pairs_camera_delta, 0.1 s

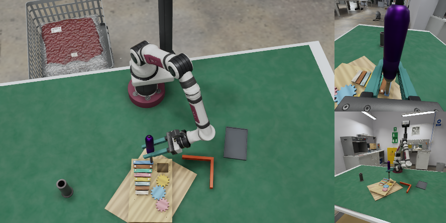R -82 153 1475, -92 31 23, -16 -85 50, 30. Camera 1504, -1 -50 -87

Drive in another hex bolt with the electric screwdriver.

position x=+0 y=+1 z=+1 rotation rx=+0.1 ry=+0.1 rz=-0.1 grip=-30
